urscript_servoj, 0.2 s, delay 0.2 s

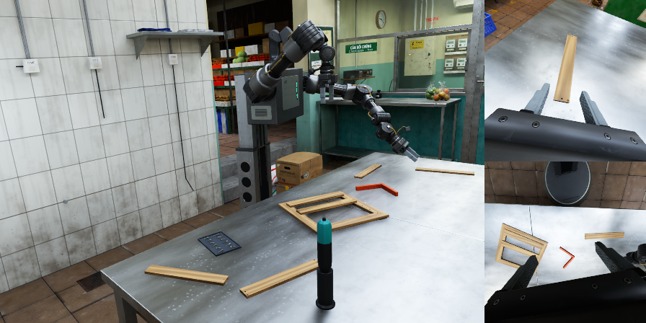R joints 124 20 -83 127 -84 36 -159, 368 -114 411, 0 0 -100, 0 100 0, 110. L joints 75 30 -112 80 -17 -41 -61, 723 234 65, 77 -2 -64, -3 -100 0, 58. Torso joints 752. Base. Camera 930 -1794 588, -52 82 -25, 85 52 -7
servoj([2.1576, 0.3535, -1.4483, 2.2220, -1.4660, 0.6322, -2.7731]) # right
rq_move(0) # right
servoj([1.3130, 0.5292, -1.9501, 1.3976, -0.2928, -0.7110, -1.0618]) # left
rq_move(120) # left
set_torso([0.752])
set_base([0.000, 0.000, 0.0000])

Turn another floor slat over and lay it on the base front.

servoj([2.1564, 0.3539, -1.4490, 2.2222, -1.4658, 0.6308, -2.7734]) # right
servoj([1.2827, 0.4649, -1.9788, 1.2486, -0.2431, -0.6316, -1.0748]) # left
rq_move(110) # left
set_base([0.000, 0.000, 0.0004])
